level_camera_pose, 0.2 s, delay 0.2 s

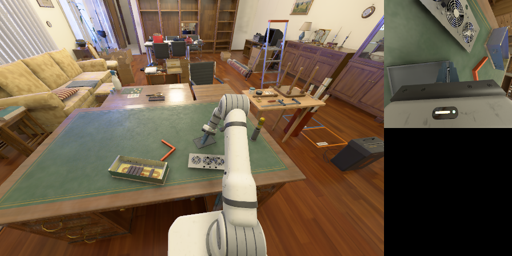R 77 666 600, -45 77 -46, -64 -63 -43, 6. Base. Camera 709, 0 66 75, 100 0 0
R519666400455577454436437457006 B500500500

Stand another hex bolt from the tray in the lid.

R516666397444564447423437505006
